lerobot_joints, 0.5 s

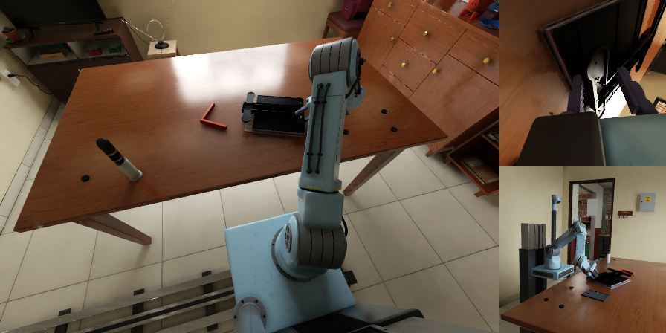R joints 18 53 -31 93 37 96 91, 554 -218 43, 26 66 -71, 25 66 70, 45. Torso joints 417. Base. Camera 7 167 630, 52 -13 -84, -24 -97 0
{"j1.pos": 18.3, "j2.pos": 52.7, "j3.pos": -30.9, "j4.pos": 92.9, "j5.pos": 37.3, "j6.pos": 96.5, "j7.pos": 91.1, "grip.pos": 62, "t1.pos": 416.6, "forward.pos": 0.0, "left.pos": 0.0, "turn_left.pos": 0.0}

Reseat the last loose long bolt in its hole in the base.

{"j1.pos": 18.1, "j2.pos": 52.8, "j3.pos": -30.7, "j4.pos": 93.1, "j5.pos": 37.5, "j6.pos": 96.4, "j7.pos": 91.0, "grip.pos": 62, "t1.pos": 416.5, "forward.pos": 0.0, "left.pos": 0.0, "turn_left.pos": 0.0}
